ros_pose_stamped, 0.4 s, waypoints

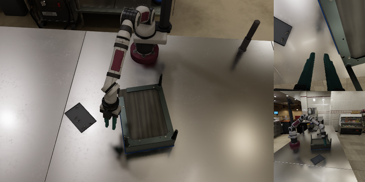R 541 -121 113, 21 -6 -98, 28 96 0, 22. Camera 981 36 1108, -54 -5 -84, -8 100 0
pose: {position: {x: 0.5408, y: -0.1210, z: 0.1134}, orientation: {x: 0.139, y: 0.984, z: -0.017, w: 0.109}}
gripper: {position: 0.0224}

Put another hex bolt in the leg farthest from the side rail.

pose: {position: {x: 0.5049, y: -0.2585, z: 0.0465}, orientation: {x: 0.239, y: 0.965, z: -0.028, w: 0.101}}
